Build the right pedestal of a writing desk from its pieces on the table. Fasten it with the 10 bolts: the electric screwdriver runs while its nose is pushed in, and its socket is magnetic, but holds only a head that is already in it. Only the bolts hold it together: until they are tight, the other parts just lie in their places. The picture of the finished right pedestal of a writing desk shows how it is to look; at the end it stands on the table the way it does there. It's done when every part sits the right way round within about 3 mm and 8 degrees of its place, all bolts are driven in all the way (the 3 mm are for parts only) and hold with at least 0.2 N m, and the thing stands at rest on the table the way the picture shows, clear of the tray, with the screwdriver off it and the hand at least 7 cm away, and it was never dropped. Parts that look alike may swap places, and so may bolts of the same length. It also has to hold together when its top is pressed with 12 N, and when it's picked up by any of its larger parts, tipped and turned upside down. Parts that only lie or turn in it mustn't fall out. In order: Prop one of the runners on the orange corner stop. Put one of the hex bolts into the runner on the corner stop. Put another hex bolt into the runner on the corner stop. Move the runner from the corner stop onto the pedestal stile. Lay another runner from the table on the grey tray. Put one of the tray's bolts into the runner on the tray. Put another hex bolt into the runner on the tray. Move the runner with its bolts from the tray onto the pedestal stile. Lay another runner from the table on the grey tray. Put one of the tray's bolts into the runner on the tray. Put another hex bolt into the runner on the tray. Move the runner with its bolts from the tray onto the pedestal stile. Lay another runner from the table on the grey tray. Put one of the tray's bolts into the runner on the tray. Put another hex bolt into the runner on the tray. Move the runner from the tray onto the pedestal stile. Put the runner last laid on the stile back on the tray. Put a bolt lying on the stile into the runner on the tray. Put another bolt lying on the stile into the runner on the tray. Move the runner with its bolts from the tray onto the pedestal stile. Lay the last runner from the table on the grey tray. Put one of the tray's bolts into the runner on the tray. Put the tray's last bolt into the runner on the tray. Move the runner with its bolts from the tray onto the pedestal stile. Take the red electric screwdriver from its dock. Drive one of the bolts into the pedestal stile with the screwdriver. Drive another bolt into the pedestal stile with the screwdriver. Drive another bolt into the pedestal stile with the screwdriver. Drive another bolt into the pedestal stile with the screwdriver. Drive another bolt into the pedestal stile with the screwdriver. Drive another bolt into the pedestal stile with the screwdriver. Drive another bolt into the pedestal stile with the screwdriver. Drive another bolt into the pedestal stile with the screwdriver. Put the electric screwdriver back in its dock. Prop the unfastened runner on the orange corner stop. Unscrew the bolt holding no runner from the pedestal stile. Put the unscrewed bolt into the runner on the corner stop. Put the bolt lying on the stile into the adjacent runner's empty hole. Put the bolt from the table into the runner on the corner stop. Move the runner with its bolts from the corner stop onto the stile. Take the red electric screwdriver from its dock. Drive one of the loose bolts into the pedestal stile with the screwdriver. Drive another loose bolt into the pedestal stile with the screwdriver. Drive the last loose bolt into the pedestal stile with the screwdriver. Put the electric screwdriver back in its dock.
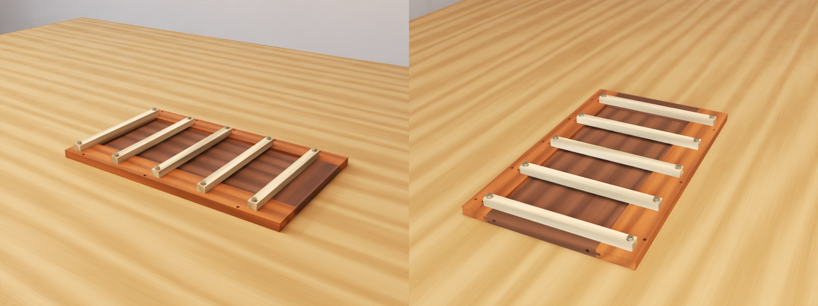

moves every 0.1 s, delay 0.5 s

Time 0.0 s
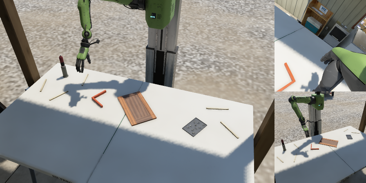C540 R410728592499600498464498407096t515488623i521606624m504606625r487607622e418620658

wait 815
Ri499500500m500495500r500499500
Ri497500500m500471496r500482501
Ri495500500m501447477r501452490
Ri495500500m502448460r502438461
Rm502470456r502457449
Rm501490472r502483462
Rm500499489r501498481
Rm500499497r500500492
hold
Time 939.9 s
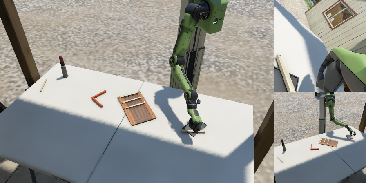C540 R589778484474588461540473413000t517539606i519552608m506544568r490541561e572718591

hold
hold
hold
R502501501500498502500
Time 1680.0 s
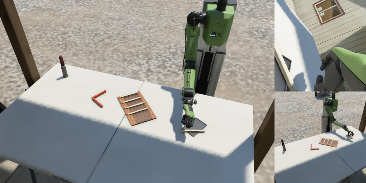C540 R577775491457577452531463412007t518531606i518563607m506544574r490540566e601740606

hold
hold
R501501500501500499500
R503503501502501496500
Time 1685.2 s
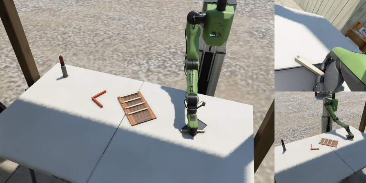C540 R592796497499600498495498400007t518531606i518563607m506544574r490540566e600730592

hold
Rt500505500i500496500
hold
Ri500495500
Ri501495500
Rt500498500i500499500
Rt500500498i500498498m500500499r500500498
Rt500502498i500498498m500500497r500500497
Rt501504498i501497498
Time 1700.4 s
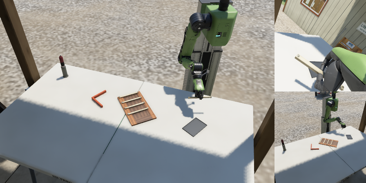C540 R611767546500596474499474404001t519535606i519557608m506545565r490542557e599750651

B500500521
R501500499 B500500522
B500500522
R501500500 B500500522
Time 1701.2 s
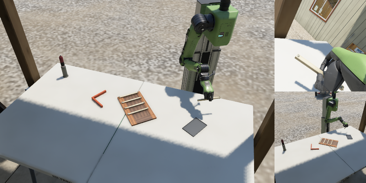C540 R626767542504596474511474404001t519535606i519557607m506545565r490542557e600750644

B500500524
B500500523
R501499500 B500500524
B500500524
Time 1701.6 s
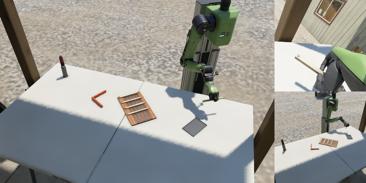C540 R634767541506597474518474405001t519535606i519557607m506545565r490542557e602750641

R501500500 B500500525
B500500525
B500500525
B500500524
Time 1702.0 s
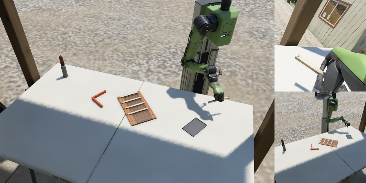C540 R643767540508597475525474407001t519535606i519557607m506545565r490542557e603750637

B500500525
R501500500499499500500 B500500525
B500500525
R500500500500500500500 B500500525
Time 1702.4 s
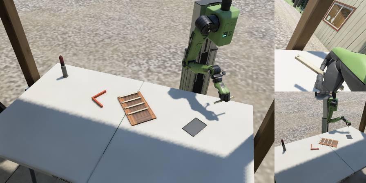C540 R652767540510597476532474409001t519535606i519557607m506545565r490542557e605750634

B500500526
B500500526
B500500525
B500500525
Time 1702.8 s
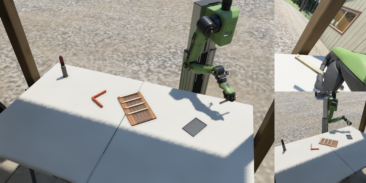C540 R661767540511596476539473412001t519535606i519557607m506545565r490542557e607750631

B500500526
R501500501 B500500526
B500500525
R500500500 B500500525
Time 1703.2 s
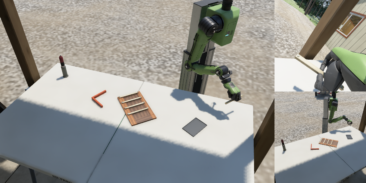C540 R670767541513596477546473415001t519535606i519557607m506545565r490542557e609750627

B500500526
B500500526
B500500525
B500500525
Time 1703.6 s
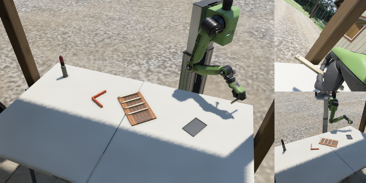C540 R679767543515596478553473419001t519535606i519557607m506545565r490542557e612750624

B500500525
B500500526
B500500525
B500500525
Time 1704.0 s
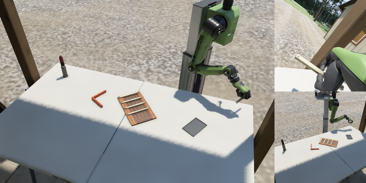C540 R688767546517596479559473424001t519535606i519557607m506545565r490542557e614750621

B500500525
B500500525
B500500524
B500500524
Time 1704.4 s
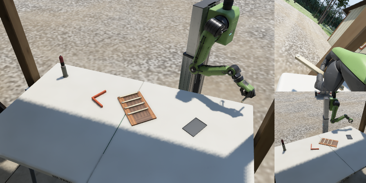C540 R696767549518596481564473428001t519535606i519557607m506545565r490542557e617750619

B500500524
B500500524
B500500524
R499499500 B500500524
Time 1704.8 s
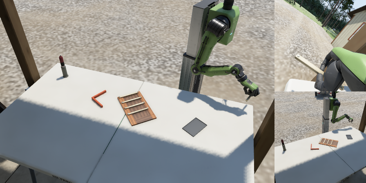C540 R704767553520596482570473433001t519535606i519557607m506545565r490542557e620750616

B500500524
B500500523
R500500500 B500500522
R499500499 B500500522
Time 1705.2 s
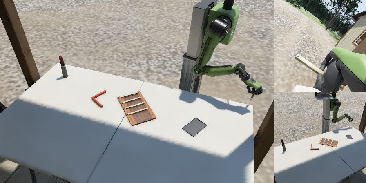C540 R712767557521596483574473439001t519535606i519557607m506545565r490542557e623750614

B500500523
R500500500 B500500522
Ri500497499 B500500521
R500500500 B500500521
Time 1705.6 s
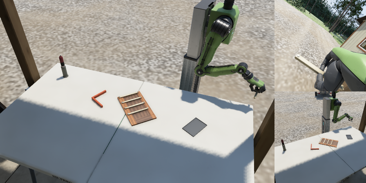C540 R718767562522596485578473444001t519535606i519557607m506545565r490542557e626750612

B500500522
Rt500504498 B500500521
R499500499i501496498 B500500520
R499500499500500500500 B500500520
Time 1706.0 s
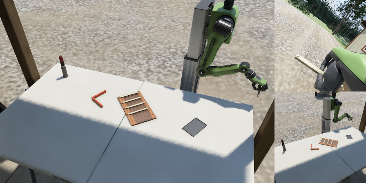C540 R724767566523596486582473449001t519535606i519557608m506545565r490542557e629750611

B500500520
B500500519
R499500500 B500500518
R499500499 B500500518
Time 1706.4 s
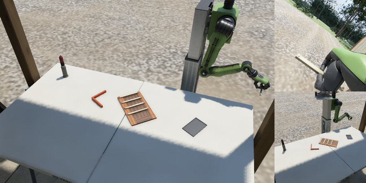C540 R730767571524596488585473454001t518535606i519557608m506545565r490542557e631750609

B500500518
B500500518
B500500518
R500500500501501500500t500504499 B500500517
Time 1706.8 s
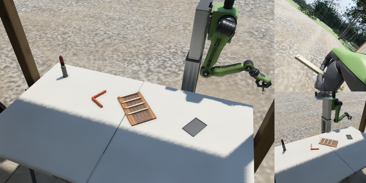C540 R734767576524596489587473459000t518535606i519557608m506545565r490542557e634750608

R499500499 B500500516
B500500516
R499499499 B500500515
B500500515
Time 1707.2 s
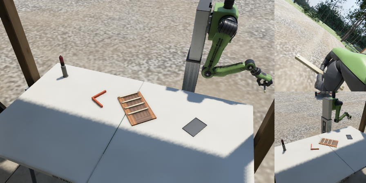C540 R739767580525596490589473464000t518535606i519557608m506545565r490542557e636750607

R499500500 B500500514
B500500514
R500500499500500500500 B500500513
R500500499 B500500513
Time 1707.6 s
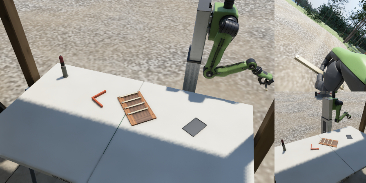C540 R742767584525596492591473467000t518536606i519557608m506545565r490542557e639750605

B500500513
R499500500 B500500512
R499500499 B500500511
B500500511
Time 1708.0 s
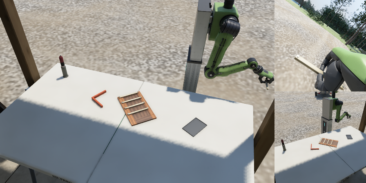C540 R745767588526596493592473471000t518536606i519557608m506545565r490542557e640750604

R499500499500500500500 B500500511
B500500510
B500500509
R500500499t501504498 B500500509
